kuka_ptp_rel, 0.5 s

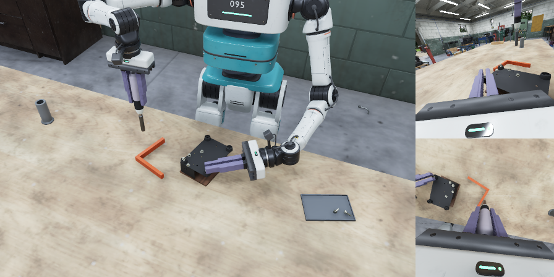R joints 90 47 -76 99 -88 103 54, 469 -233 236, -1 0 -100, -3 -100 0, 30. L joints 16 19 -22 78 -74 50 -88, 544 22 79, 40 -91 -12, -91 -41 0, 8. Torso joints 358. Base. Camera 1271 244 918, -70 -22 -68, -29 96 -1

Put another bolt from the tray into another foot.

R: PTP_REL {A1 0.01, A2 0.06, A3 0.02, A4 0.12, A5 0.02, A6 0.00, A7 0.05}
R: GRIP(0.4)
L: PTP_REL {A1 0.00, A2 -0.02, A3 -0.06, A4 0.07, A5 -0.04, A6 -0.09, A7 0.05}
L: GRIP(22.8)
